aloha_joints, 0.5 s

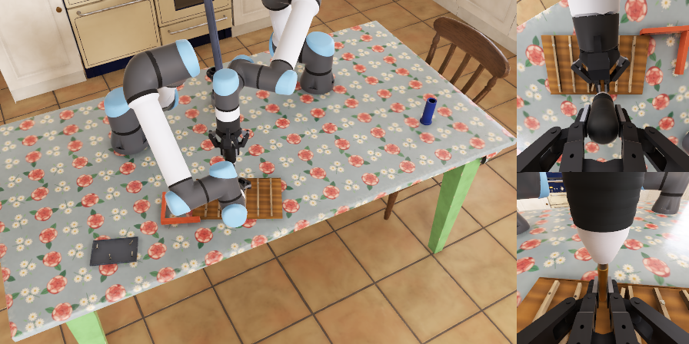R joints 5 40 88 64 67 11, 465 -155 816, -86 31 -41, 34 94 0, 10. L joints 44 28 79 109 91 20, 458 -152 952, 4 -2 -100, -42 -91 1, 35. Camera 1603 -565 2151, -62 28 -73, 42 91 -1
[0.773, 0.486, 1.372, 1.900, 1.583, 0.342, 0.41, 0.091, 0.702, 1.538, 1.126, 1.170, 0.191, 0.11]

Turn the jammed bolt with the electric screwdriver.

[0.774, 0.487, 1.374, 1.904, 1.586, 0.343, 0.30, 0.090, 0.703, 1.539, 1.129, 1.165, 0.188, 0.00]
